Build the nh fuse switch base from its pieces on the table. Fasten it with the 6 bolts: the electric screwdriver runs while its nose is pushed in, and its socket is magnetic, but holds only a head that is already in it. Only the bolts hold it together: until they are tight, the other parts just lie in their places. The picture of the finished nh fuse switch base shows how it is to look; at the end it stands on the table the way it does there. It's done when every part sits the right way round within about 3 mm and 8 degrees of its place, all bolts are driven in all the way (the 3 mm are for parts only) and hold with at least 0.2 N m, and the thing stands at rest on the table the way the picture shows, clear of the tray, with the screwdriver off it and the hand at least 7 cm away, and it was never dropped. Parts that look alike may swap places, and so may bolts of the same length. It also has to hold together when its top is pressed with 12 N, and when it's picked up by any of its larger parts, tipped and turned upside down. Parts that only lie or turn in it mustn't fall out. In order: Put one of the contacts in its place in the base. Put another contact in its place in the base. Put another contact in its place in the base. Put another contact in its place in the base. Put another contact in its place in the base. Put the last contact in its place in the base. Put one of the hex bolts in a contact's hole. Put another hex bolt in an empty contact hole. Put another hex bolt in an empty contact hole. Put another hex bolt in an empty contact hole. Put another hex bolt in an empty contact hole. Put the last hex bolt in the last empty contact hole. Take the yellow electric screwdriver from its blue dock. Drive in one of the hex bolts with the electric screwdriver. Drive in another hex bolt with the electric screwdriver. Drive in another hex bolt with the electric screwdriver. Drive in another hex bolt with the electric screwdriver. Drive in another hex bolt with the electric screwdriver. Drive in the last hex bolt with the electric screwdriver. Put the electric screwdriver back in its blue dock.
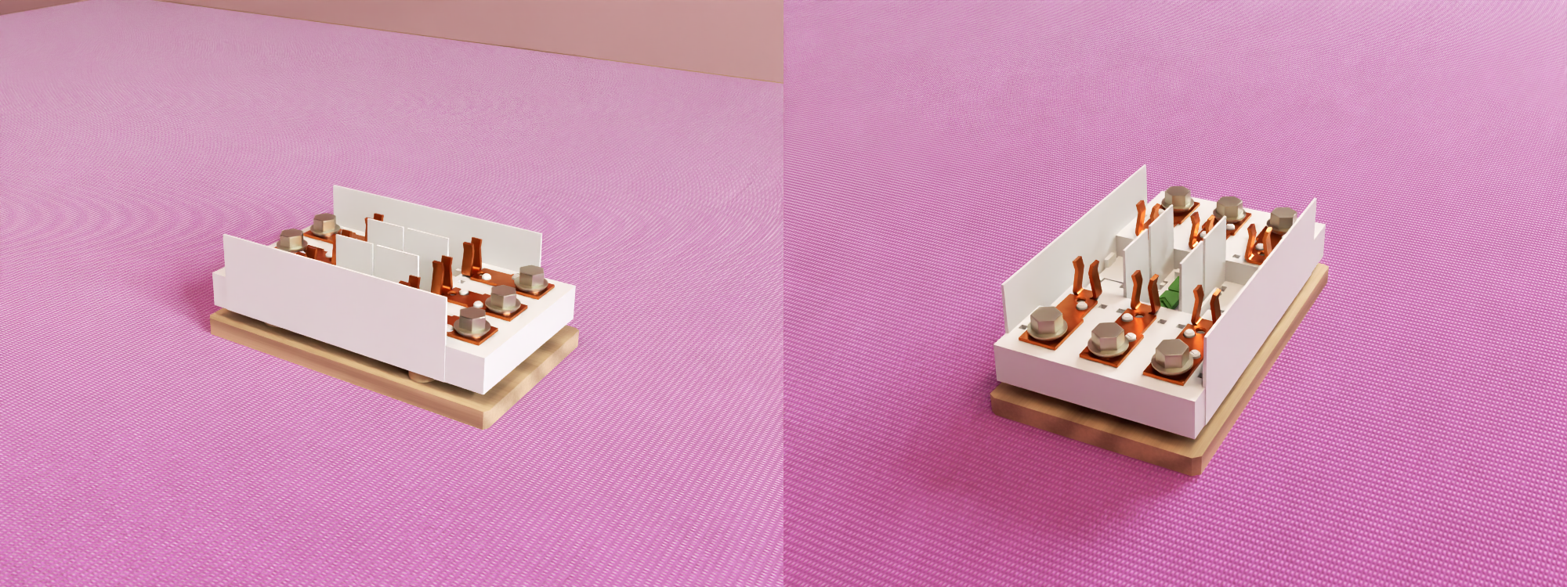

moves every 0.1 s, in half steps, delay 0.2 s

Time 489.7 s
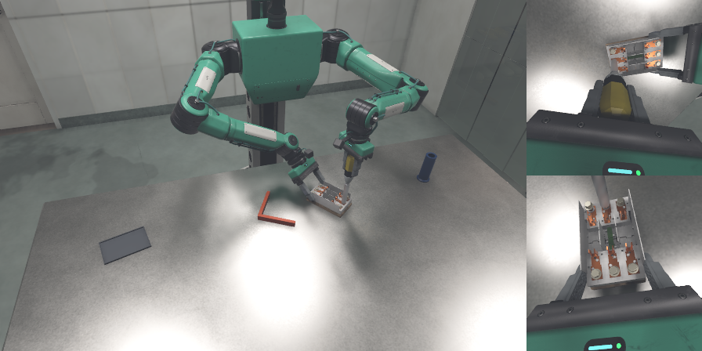C541 R557733493557568454437500423079e448650497 L576694478499600500449500586033e637660546

hold
hold
L500510500
hold
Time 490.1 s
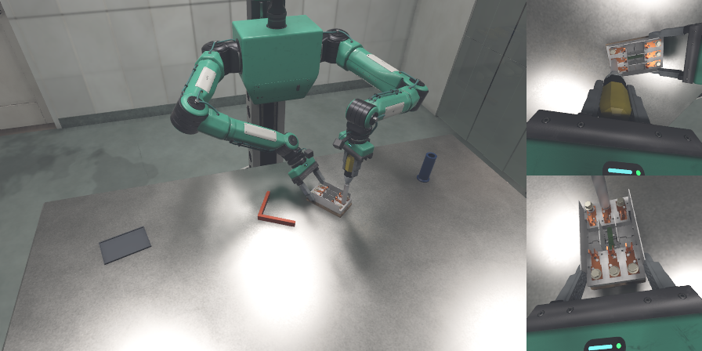C541 R557733493557568454437500423079e448650497 L576694478499600499449500586033e637660546

L500510502
L500510502
hold
hold
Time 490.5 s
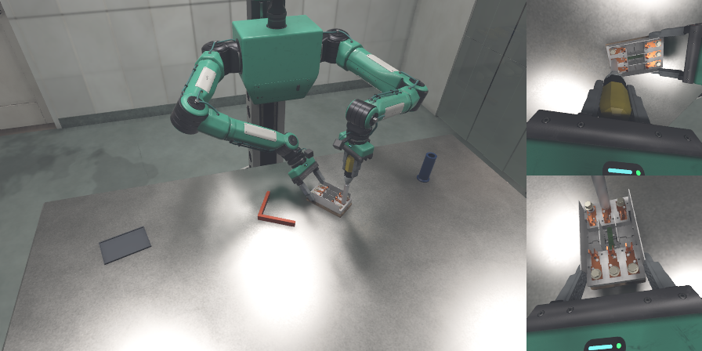C541 R557733493557568454437500423079e448650497 L576695478499600500449500586033e637660546

L500510500
hold
L500510502
hold
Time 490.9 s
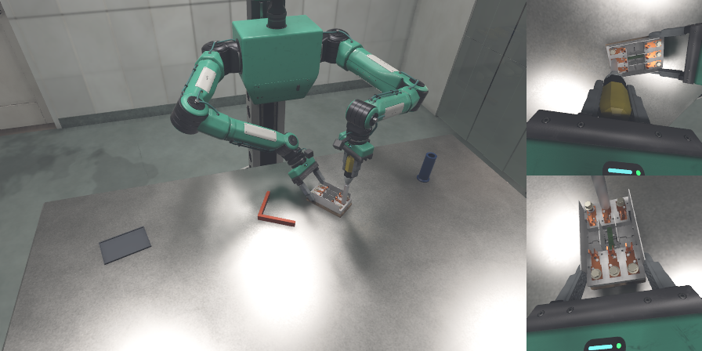C541 R557733493557568454437500423079e448650497 L576695478499600500449500586033e637660546

hold
hold
hold
hold
